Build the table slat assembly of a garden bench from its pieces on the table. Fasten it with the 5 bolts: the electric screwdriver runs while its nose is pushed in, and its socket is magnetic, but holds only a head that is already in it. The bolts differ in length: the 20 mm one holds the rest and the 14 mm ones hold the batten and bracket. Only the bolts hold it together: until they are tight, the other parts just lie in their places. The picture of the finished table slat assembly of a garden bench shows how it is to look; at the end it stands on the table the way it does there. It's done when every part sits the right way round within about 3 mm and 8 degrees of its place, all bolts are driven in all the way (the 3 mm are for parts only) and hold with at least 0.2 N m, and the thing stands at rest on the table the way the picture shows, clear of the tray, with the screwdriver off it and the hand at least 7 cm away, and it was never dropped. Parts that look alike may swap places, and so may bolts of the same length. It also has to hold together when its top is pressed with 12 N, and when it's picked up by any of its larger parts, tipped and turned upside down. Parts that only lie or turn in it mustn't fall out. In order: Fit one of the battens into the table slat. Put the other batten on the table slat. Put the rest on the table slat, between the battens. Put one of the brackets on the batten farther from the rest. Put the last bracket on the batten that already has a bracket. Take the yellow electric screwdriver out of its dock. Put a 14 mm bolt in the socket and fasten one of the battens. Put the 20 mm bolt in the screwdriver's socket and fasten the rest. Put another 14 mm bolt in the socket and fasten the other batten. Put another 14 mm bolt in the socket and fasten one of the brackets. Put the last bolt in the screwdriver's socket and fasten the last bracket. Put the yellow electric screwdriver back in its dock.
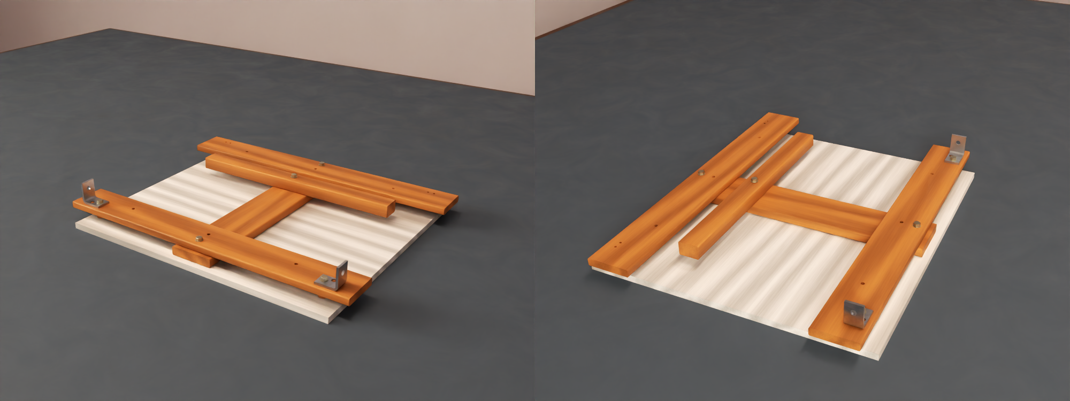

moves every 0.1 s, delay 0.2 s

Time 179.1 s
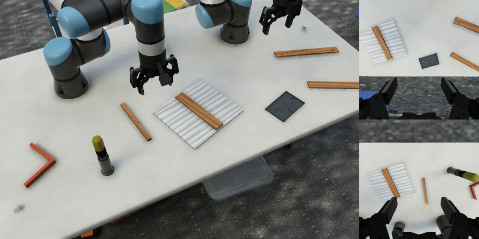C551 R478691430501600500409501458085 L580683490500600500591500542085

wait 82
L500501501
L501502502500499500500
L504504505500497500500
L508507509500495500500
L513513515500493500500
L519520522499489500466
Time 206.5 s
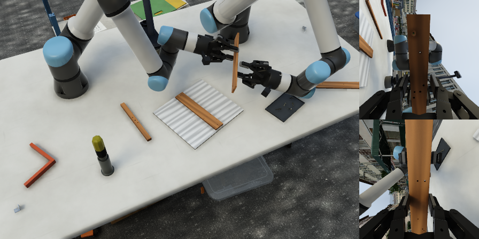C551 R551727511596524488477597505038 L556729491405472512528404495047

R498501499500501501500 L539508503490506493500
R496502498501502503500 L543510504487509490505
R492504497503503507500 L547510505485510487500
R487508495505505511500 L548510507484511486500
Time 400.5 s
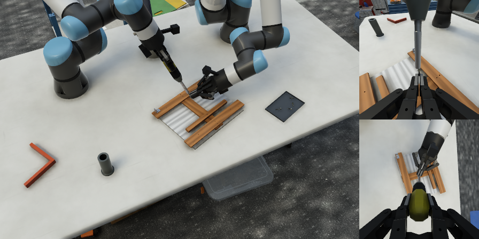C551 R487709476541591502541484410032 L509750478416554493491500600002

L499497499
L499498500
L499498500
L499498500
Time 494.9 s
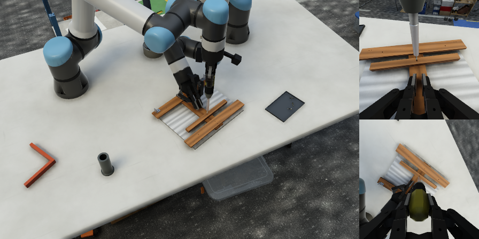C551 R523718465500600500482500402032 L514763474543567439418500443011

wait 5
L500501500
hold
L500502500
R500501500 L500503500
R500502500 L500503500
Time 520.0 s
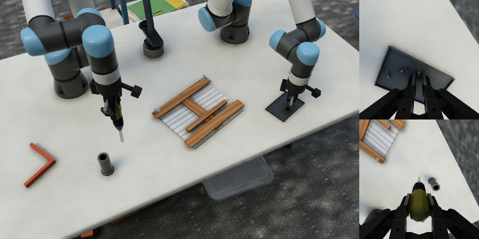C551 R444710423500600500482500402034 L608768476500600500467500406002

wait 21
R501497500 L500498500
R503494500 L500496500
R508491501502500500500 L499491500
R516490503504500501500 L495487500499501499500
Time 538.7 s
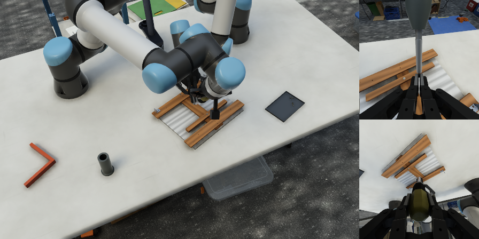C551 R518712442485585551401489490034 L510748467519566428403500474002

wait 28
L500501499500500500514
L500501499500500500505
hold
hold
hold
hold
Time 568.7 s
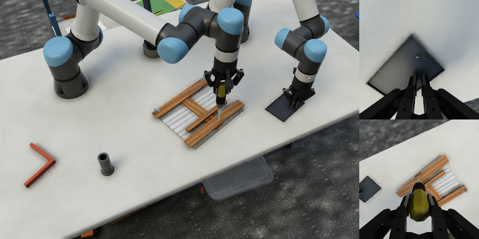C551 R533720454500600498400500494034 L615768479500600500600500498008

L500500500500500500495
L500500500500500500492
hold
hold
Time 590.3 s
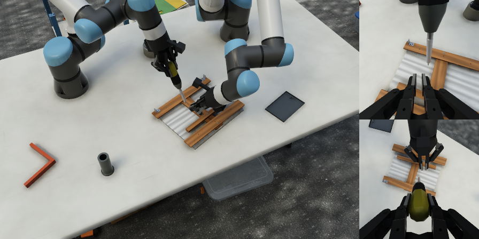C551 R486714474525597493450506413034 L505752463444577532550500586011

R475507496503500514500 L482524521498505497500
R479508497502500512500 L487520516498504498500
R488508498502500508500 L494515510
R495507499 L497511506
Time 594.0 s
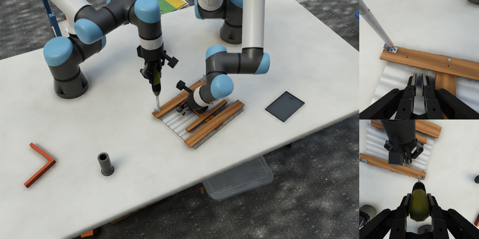C551 R474721472502600499449500414034 L496766473450580534557500582011

R500503500 L500502500
R500502500
R500501500
R500501500
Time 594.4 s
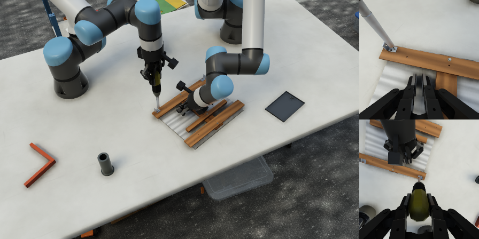C551 R474722472502600500449500414034 L496767473450580534557500582011

hold
hold
hold
hold
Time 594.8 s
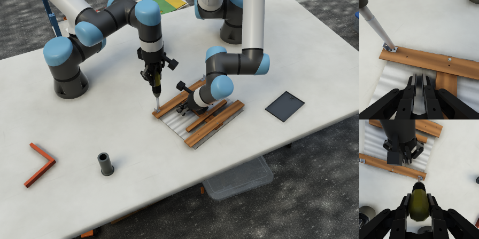C551 R474723472502600499449500414034 L496767473450580534557500582011

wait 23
R500501500
R500503500
R500504500
R500503500
R500503500
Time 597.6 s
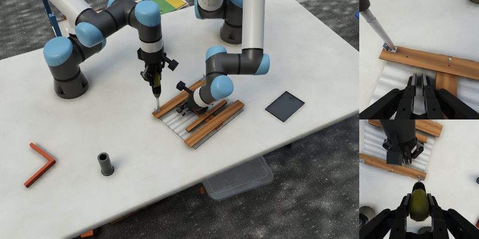C551 R474724472502600500449500414034 L496767473450580534557500582011

R500505500
R500505500
R500505500
hold
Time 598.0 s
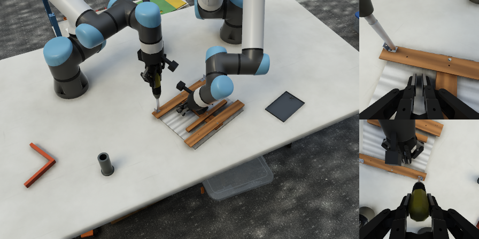C551 R474725472502600500449500414034 L496767473450580534557500582011

hold
hold
R500504500
hold
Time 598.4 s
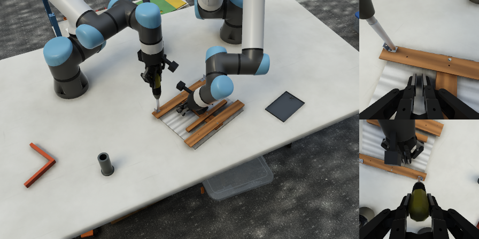C551 R474725472501600500449500414034 L496767473450580534557500582011

hold
hold
hold
R500504500
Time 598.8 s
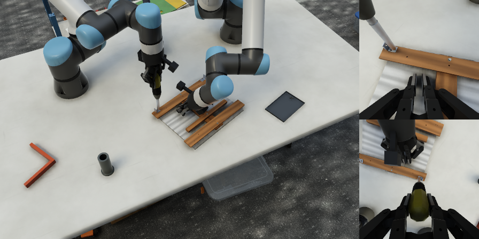C551 R474726471501600500449500414034 L496767473450580534557500582011

hold
hold
hold
hold
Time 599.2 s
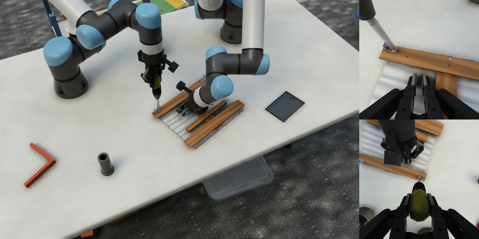C551 R474726471501600500449500414034 L496767473450580534557500582011

R500504500
hold
hold
hold
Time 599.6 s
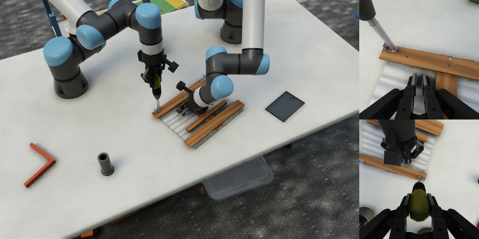C551 R474726471501600500449500414034 L496767473450580534557500582011

R499504500
hold
hold
R500504500
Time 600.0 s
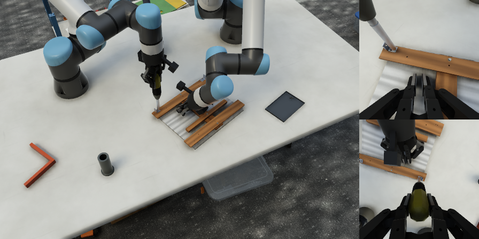C551 R474726471502600500449501414034 L496767473450580534557500582011

hold
hold
hold
hold
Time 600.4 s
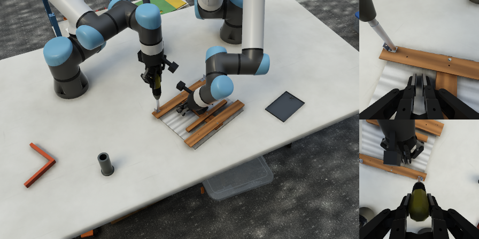C551 R474726471501600500449501414034 L496767473450580534557500582011

hold
R500504500
hold
hold
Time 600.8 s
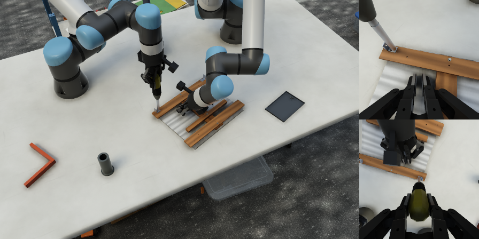C551 R474726471501600500449501414034 L496767473450580534557500582011

hold
hold
R499504500
hold
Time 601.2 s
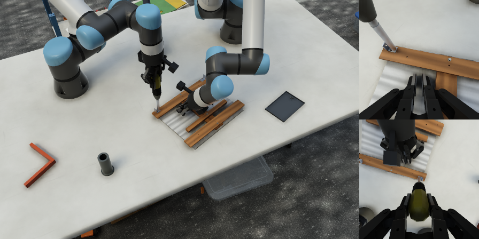C551 R474726471501600500449500414034 L496767473450580534557500582011

R500504500
hold
hold
hold
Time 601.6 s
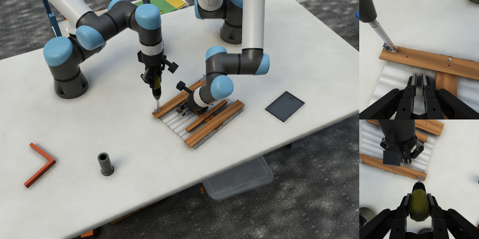C551 R474726471501600500449501414034 L496767473450580534557500582011

hold
hold
R500504500
hold
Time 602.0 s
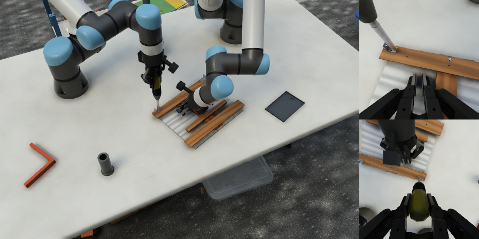C551 R474726471501600500449501414034 L496767473450580534557500582011

hold
R499504500
hold
hold
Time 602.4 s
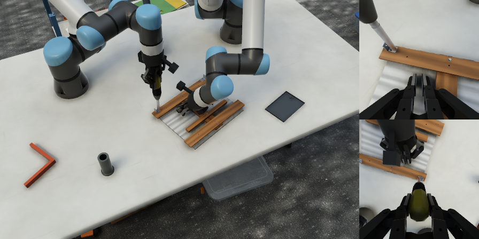C551 R474727471501600500449500414034 L496767473450580534557500582011

hold
hold
hold
hold
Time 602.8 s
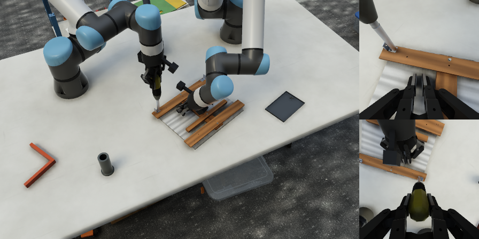C551 R474727471502600500450501413034 L496767473450580534557500582011

hold
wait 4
R500502500
R500501500
R500500500
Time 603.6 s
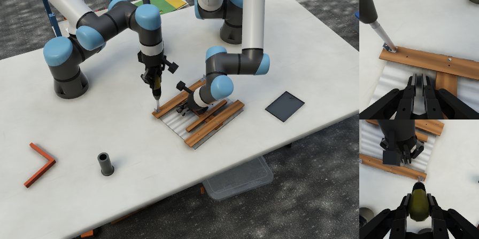C551 R474726471502600500449501414034 L496767473450580534557500582011

R500499500
R500497500
R500497500
R500494500
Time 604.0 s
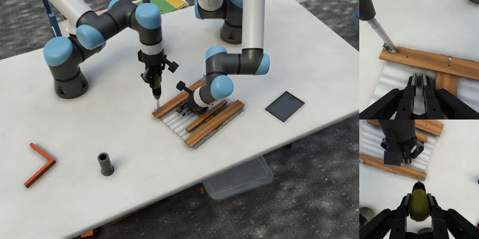C551 R474726471501600500449500414034 L496767473450580534557500582011

R500492500
R500490500
R500490500
R500490500
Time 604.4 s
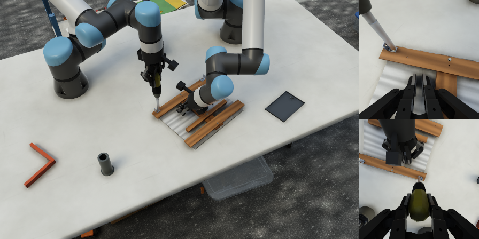C551 R474723471502600499449500414034 L496767473450580534557500582011

R500491500
R500493500
R500495500
hold
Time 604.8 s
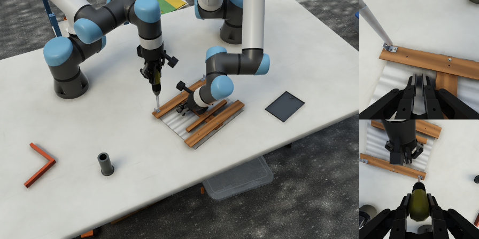C551 R474720472502600499449500414034 L496767473450580534557500582011

hold
hold
hold
hold
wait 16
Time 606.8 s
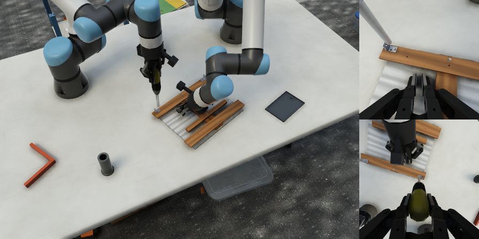C551 R474719472502600499449500414034 L496767473450580534557500582011

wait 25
L500501500
L501499500
L502496499
L505490498
L511484499499499499500
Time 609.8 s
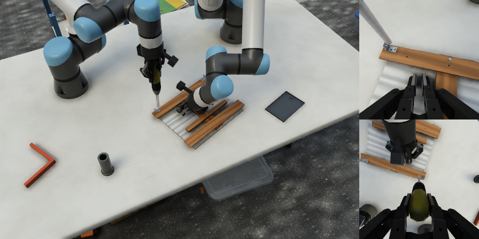C551 R474719472502600499449500414034 L497766473450580534557500582011

L524480501499497496500
L537480503498496494500
L547483505498496493500
L551485506498495493500
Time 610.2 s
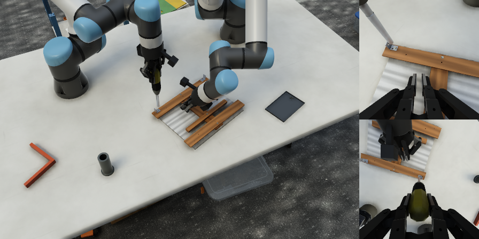C551 R474719471502600500449500414034 L504759473452582532555500584011

L552489508497494492500
L552491509497494491500
L552493509498495491500
L551494508498495491500
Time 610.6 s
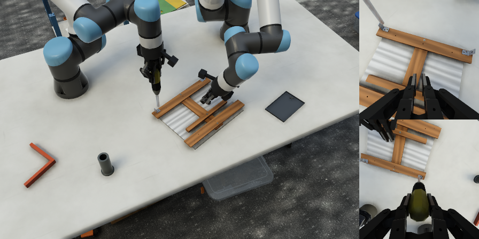C551 R474719472502600500449501414034 L526754476459588524548498588011

L552495508497494491500
L553496508497494491500
L553497509498495491500
L554498510497495491500
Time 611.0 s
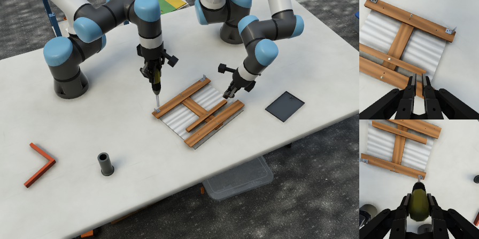C551 R474719472502600500449501414034 L548751480468593517539497592011

L554500511497494491500
L554501511497494491500
L552503511497494491500
L551504511497494490500
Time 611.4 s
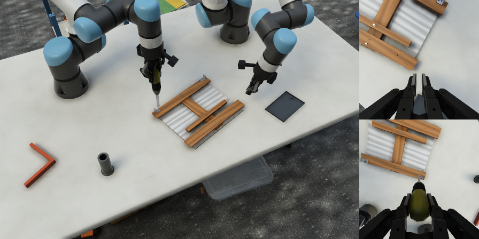C551 R474719471502600500449501414034 L572750484478597510531497595011

L551507510498494490500
L550509510498494491500
L550512509497494491500
L545514508497495492500
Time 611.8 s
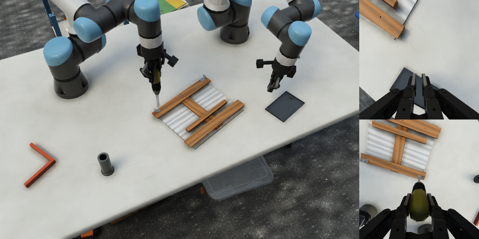C551 R474719471502600499449500414034 L594753488490599504521498598011

L534517506498497494500
L520518503499498496500
L510514500
L503510499
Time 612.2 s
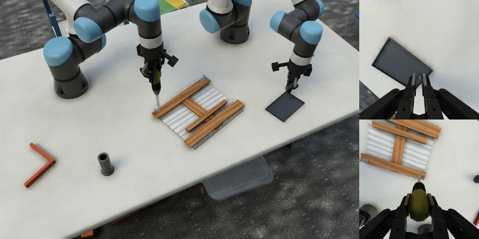C551 R474719471502600499449500414034 L611759491498600500515500599011

L500506499
L500504500
hold
hold
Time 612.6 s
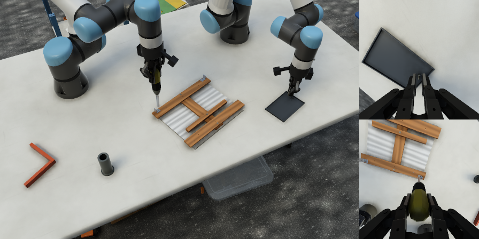C551 R474719472502600499449500414034 L612763491500600500515500599011

hold
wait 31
L500500500500500500504
L500501500
L500503500500500500496
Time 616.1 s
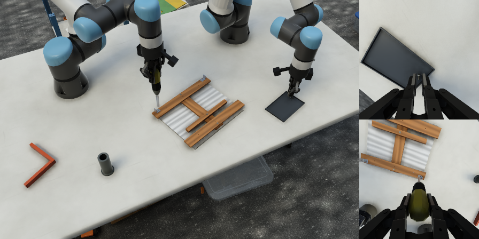C551 R474719471502600499449500414034 L612763491500600500515500599011

L501505500500501500500
L502506499
L502507499500501500500
L501508500
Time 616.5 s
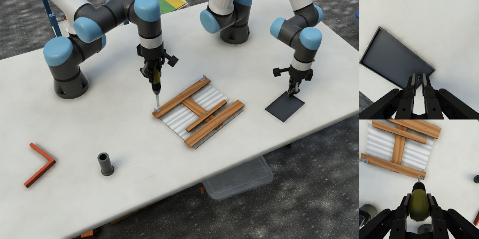C551 R474719472502600499449500414034 L613764491500600500515500599011

L500506500
L500503500
L500501499500498499500
L500501497500494500500
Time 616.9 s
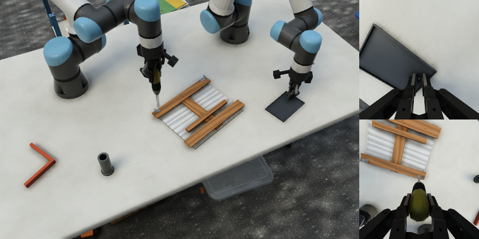C551 R474719472502600499449500414034 L613767491500600500516500599012

L500500496500490500500
L500500495500487500500
L500500495500485500500
L500500494500484500500
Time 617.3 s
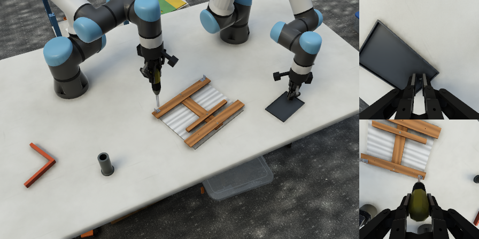C551 R474719472502600499449500414034 L613767490500600500505500600012

L501500494500484500500
L501500495500483500500
L501500495500483500500
L502500495499483500500
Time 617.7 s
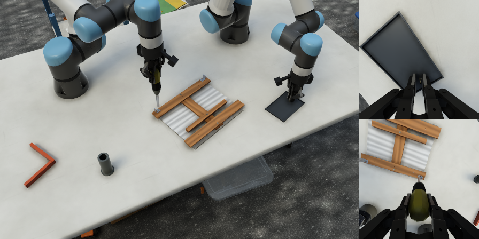C551 R474719472502600499449500414034 L613768487500600501481499598012

L503500496499483500500
L503500496500483500500
L502500496500484500500
L502500496500486500500
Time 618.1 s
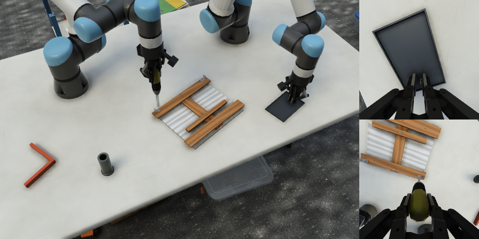C551 R474719471502600499449500414034 L614767485500600500456500590012

L502500497500488500500
L502500498500489500500
L502498499500493499500
L501496499
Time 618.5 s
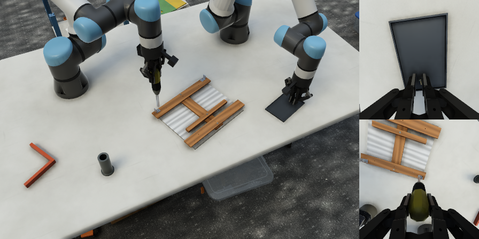C551 R474719472502600499449500414034 L615768484500600500439500579012

L501491501500500500500
L503486504
L506482506
L508480508
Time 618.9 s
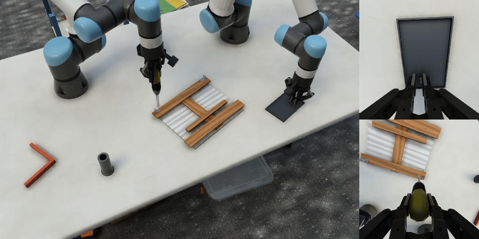C551 R474719472502600500449500414034 L616765484500600500435500576012

L506488507
L503500504
L500507501
L500505500
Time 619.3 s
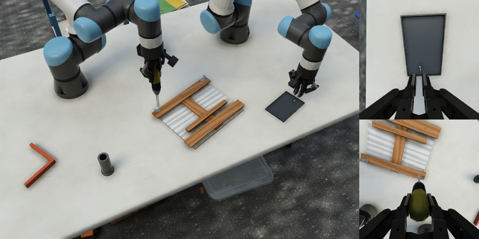C551 R474719471502600500449500414034 L618759487500600500435500576012

L500502500
L500501500
hold
hold
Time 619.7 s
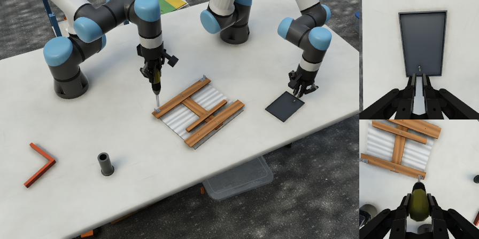C551 R474719472502600499449500414034 L618761487500600500435500576012

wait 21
L500500500500500500505
L500501500500499500500
L500502500
L499504500500497500497
L498506499500496500500
